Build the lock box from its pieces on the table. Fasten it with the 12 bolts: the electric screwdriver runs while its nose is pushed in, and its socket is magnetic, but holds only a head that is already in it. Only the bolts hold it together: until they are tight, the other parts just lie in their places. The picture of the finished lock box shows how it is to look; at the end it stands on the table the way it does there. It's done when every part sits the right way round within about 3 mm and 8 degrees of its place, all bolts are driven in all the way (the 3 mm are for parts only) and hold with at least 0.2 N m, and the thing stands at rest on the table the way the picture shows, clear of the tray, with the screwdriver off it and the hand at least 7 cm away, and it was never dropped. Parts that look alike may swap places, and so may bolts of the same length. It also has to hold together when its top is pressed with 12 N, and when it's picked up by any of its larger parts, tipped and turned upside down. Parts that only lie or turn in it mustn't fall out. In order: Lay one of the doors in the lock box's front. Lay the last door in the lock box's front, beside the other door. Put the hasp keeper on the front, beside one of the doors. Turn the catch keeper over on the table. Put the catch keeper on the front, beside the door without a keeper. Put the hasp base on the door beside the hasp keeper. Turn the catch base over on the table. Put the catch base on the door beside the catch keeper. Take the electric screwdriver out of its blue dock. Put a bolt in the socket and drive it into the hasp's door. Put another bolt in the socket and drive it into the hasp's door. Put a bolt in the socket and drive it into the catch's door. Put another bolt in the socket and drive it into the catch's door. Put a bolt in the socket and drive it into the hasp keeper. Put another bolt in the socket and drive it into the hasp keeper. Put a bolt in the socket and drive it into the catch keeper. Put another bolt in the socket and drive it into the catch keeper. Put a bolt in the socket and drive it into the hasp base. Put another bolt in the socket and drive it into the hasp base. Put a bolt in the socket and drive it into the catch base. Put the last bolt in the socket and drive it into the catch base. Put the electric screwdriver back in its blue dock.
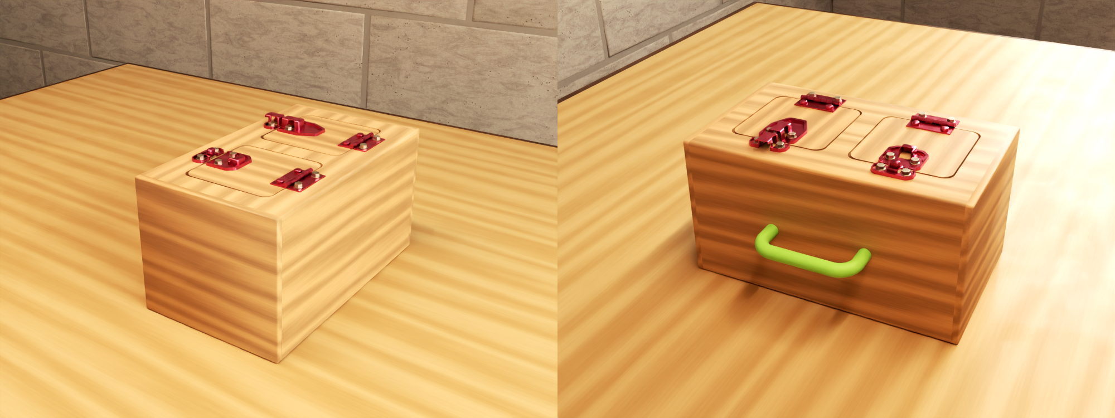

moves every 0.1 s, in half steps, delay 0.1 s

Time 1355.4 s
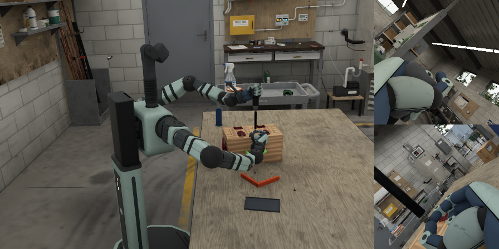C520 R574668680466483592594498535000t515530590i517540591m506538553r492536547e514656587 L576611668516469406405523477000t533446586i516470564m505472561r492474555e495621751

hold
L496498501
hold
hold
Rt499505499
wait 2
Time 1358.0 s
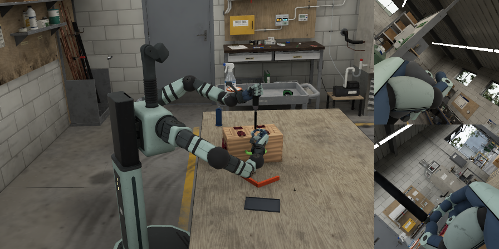C520 R575666681464468587593487534000t514529590i517540591m506538553r492536547e521660593 L576611668516469406405523477000t533446586i517470564m505472561r492474555e495621751

R496498501486500503500
R497498499482500504500
R497496497482500504500
R496496495482500504500
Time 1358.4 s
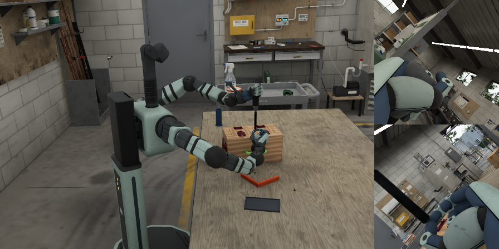C520 R575666681464475590593492535000t515529590i517540591m506538553r492536547e518658590 L576612668516469406405523477000t533446586i517470564m505472561r492474555e495621751

R494498496482500504500
R495498497 Li500493478
R497496499496500501500
hold
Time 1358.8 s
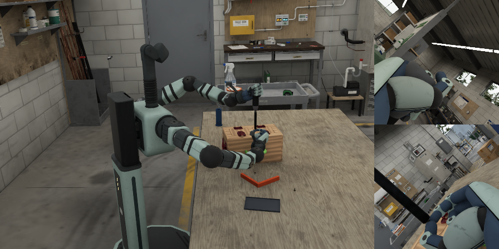C520 R575666680465484592594498535000t515529590i517540591m506538553r492536547e514656587 L576612668516469406405523477000t533446586i517470564m505472561r492474555e495621751

R496496501
hold
hold
hold
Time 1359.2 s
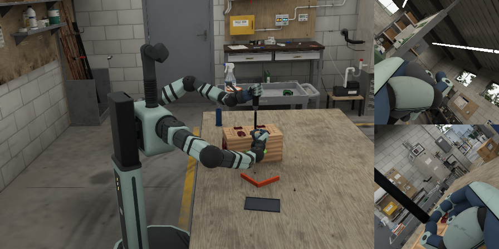C520 R575666680465484592594498535000t515529590i517540591m506538553r492536547e514656587 L576611668516469406405522477000t533446586i516470564m505472561r492474555e495621751

hold
hold
Rt500506498
Lr501489486
hold
hold
hold
hold
hold
hold
hold
Rt501506498
hold
hold
hold
hold
hold
hold
hold
hold
hold
Li501494478
hold
Lm500490485
hold
hold
hold
hold
hold
hold
hold
hold
hold
hold
hold
hold
hold
Li500493478
hold
hold
hold
hold
Lm501490484
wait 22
Lm500490484
hold
hold
hold
Li501494478
hold
hold
hold
hold
hold
hold
hold
hold
hold
hold
hold
Lm501490484
hold
hold
hold
Li500493478
hold
hold
hold
Lr502489486
hold
hold
hold
Rt502506498
Lr501489486
hold
hold
hold
Rt501506498
Lm500490484
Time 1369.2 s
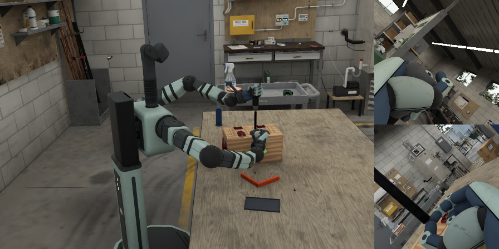C520 R575666680465484592594498535000t515529590i517540591m506538553r492536547e514656587 L576611668516469406405522477000t533446586i516470564m505472561r493474555e495621751

hold
hold
hold
hold
Ri502492493
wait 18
Li501494478m501490484
hold
hold
hold
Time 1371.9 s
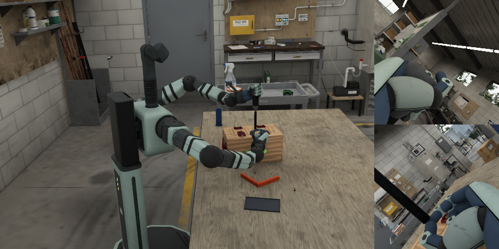C520 R575666680465484592594498535000t515529590i516540591m506538553r492536547e514656587 L576611668516469406405522477000t533446586i517470564m505472561r492474555e495621751

hold
hold
Lr500489486
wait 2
Rt500503499i501496497
Rt500499500i500500501
Ri500501500
Rt500499500i500501500
Rt500498500i500501500 Lm500490484
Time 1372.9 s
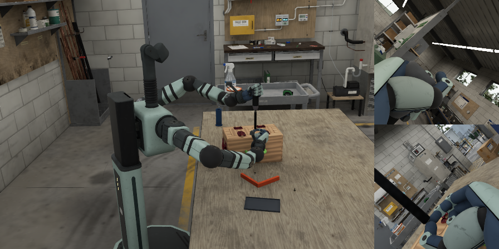C520 R575666680465484592593498535000t515529590i516541591m506538553r492536547e514656587 L576612668516469406405522477000t533446586i517470564m505472561r492474555e495621751

Rt500498500i499502500 Li500493478
Rt500494500i499506500m500500501r500500501
Rt499492501i498514500m500499505r500499504
Rt499490501i498514500m500499504
Rt499494500m499500505r500499505
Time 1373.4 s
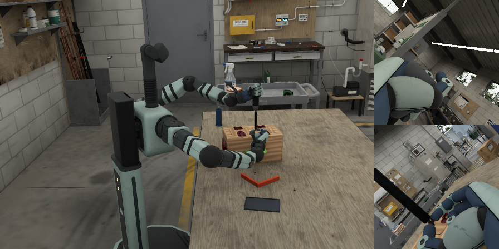C520 R575666680465484592593498535010t515522591i515551591m506537555r492535549e514656587 L576612668516469406405523477000t533446586i516470564m504472561r492474555e495621751

Rt500498499m499500505r500499504 Lr501489486
Rt500502499m500500505r500499504
Rt500503500
Rt500503500
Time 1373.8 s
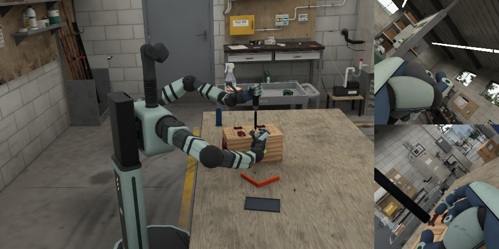C520 R575666680465484592594498535016t514519590i514557591m505537561r492534554e514656587 L576612668516469406405523477000t533446586i516470564m504472561r492474555e495621751

R497500499m500500501 L496496501
R499500496 L496494501
R501502489 L497490503
R502506482t500499500 L501486508
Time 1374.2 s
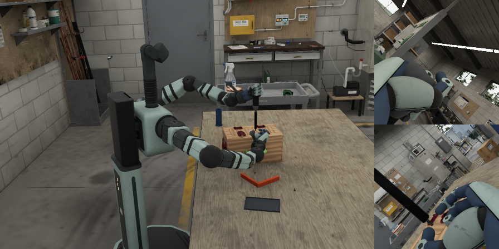C520 R575666680465484592593498535013t514521590i514557591m505537562r492534555e514656587 L576611668515469406405523477000t533446586i516470564m504472561r492474555e495621751

R499508473492504496500t500503500i500496500 L506488519502496499500
R496506461484506495500t500504500 L512494530502494499500
R489504455473510490500i500495500 L518504542502492499500
R483506451462514487500t500503500i500496500 L525514557501492502500m501490484
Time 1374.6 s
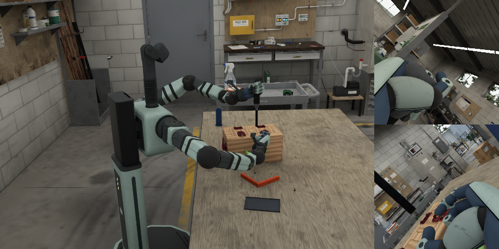C520 R575669673467492594595499533009t514524590i515554591m505537562r492534555e507654583 L579610672518469407406523474000t533446586i516470564m504472561r492474555e495621754

R478516455451516487500 L530522566501490502500
R477528463445518487500t500502500i500498500 L534526571502488499500
R482542479441520488500t500502500 L536530568502488499500
R489558491441520488500t500498500 L534530563500490500500
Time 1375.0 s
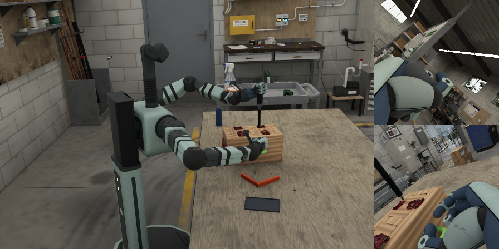C520 R572675664481529594598499520005t514527590i515551592m505537562r492534555e494652578 L587615686526470408408523467000t533446586i516470564m505472561r492474555e496626759

R491566499440520491500t501501499i501497499m500500499 L528528552500492500500
R494570502439520493500t501504498i501494497m500500497r500500498 L520526540503492501500
R496570506440520497500t501507497i501492496 L508518525
R496572508441520499500m500500497r500500497 L502510512500496500500
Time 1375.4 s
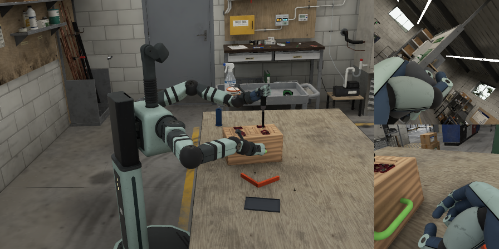C520 R571688663494563578600499508002t515528590i516548591m505537561r492534555e495651578 L593621696531470410410523462000t533446586i516470564m505472561r492474555e497630761

R498570507441520501500t499499502i499505503m500500502r500500502 L500504506i501494478
R499570504446518501500m500500502
R499562503456514502500i499506503
R497554505465510503500t500498501m500500502
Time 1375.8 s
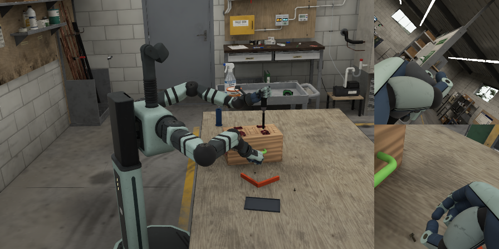C520 R572706663503591542600500492000t514530590i515549592m506537561r492534555e514653587 L594623697532470410411522460000t533446586i517470564m505472561r492474555e497631761

R497538503477508501500
R497522503489504499500
R496510501496502499500
hold
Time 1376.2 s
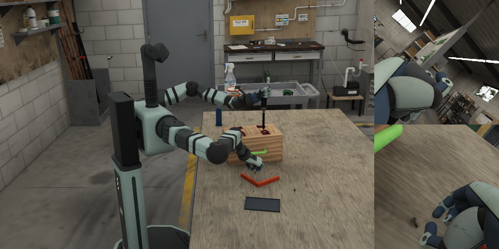C520 R572714663504596529599500488002t515529591i515550592m506536563r492534556e521654592 L594623697532470410411522460000t533446586i517470564m505472561r492474555e497631761

hold
hold
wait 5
Lr502489486
hold
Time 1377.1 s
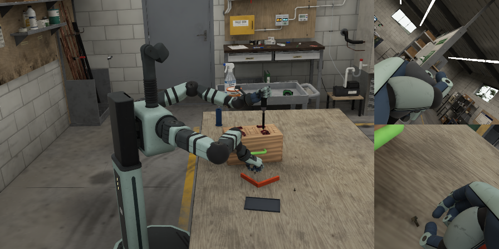C520 R572714663504596528599500488003t515529591i515550592m506536563r492534556e521654592 L594623697532470410411522460000t533446586i517470564m505472561r492474555e497631761

hold
hold
Lr501489486
hold
hold
Li500493478
Lm500490484
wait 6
L494500502
L494504502
L494508502
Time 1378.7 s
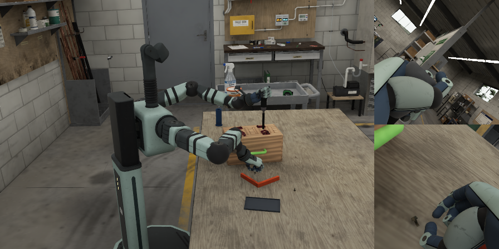C520 R572714663504596528599500488003t515529591i515550592m506536563r492534556e521654592 L593624697532470410411522460000t533446586i516470564m504472561r493474555e497631761

L494508502
L494506502
L496502501
hold
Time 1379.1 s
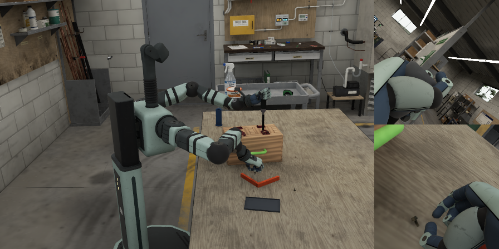C520 R572714663504596528599500488003t515529591i515550592m506536563r492534556e521654592 L593626698532470410411522460000t533446586i516470564m504472561r493474555e497632761

hold
hold
hold
hold
hold
hold
hold
hold
Lm501490484
hold
hold
hold
Li501494478
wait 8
L494498500
Lr500489486
L494498502
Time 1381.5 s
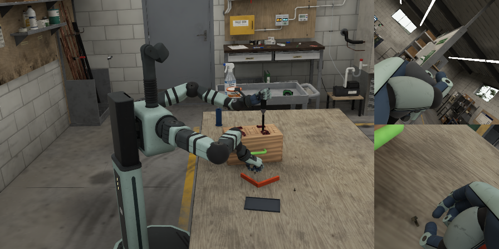C520 R572714663504596528599500488003t515529591i515550592m506536563r492534556e521654592 L593626697532470410411522461000t533446586i517470564m505472561r493474555e497632761

L494500502
L494502502
L496502499
L496500499
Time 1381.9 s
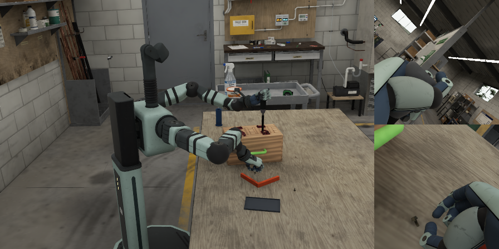C520 R572714663504596528599500488003t515529591i515550592m506536563r492534556e521654592 L593627698532470410411522460000t533446586i517470564m505472561r492474555e497633762

hold
hold
hold
L496498501i500493478
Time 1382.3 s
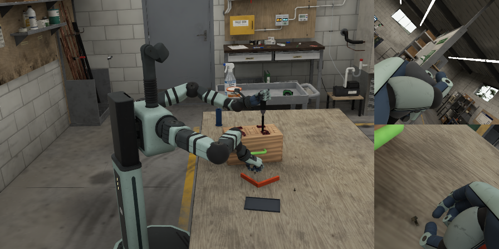C520 R572714663504596528599500488003t515529591i515550592m506536563r492534556e521654592 L593627697532470410411523461000t533446586i517470564m505472561r492474555e497633761

hold
hold
hold
Lr501489487
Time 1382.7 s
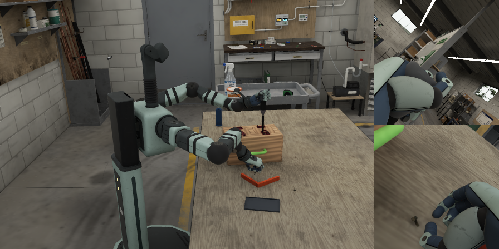C520 R572714663504596528599500488003t515529591i515550592m506536563r492534556e521654592 L593627697532470410411522460000t533446586i516470564m505472561r492474555e498633761

hold
Lm500490484
hold
hold
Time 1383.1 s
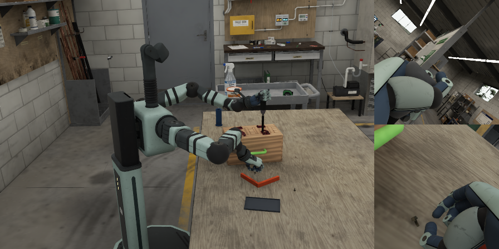C520 R572714663504596528599500488003t515529591i515550592m506536563r492534556e521654592 L593627697532470410411522461000t533446586i516470564m505472561r492474555e498633761

hold
hold
hold
hold
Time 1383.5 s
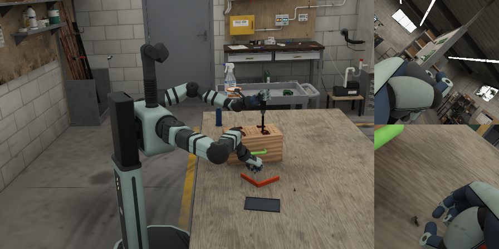C520 R572714663504596528599500488003t515529591i515550592m506536563r492534556e521654592 L593627697532470410411522460000t533446586i516470564m504472561r492474555e498633761

hold
Lt495490494
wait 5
Lt496490494
L496496499
Li501494478
hold
L497496499
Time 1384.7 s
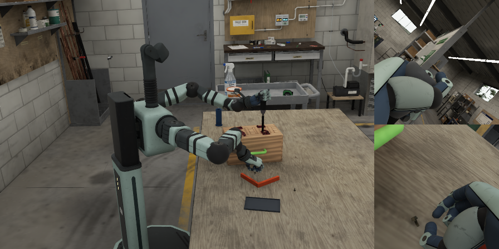C520 R572714663504596528599500488003t515529591i515550592m506536563r492534556e521654592 L593627697532470410411522460000t532446586i516470564m504472561r492474555e498633761

hold
Lm501490485
hold
hold
